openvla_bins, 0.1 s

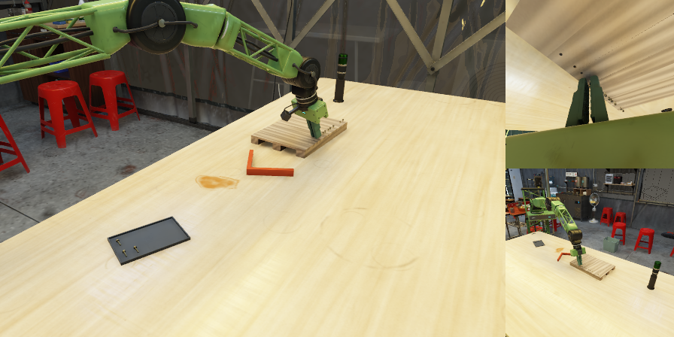R 208 -101 1242, 30 74 61, -55 -38 74, 6. Base. Camera 506, 0 -89 -45

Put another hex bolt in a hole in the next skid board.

128 129 128 128 128 128 0 128 128 128
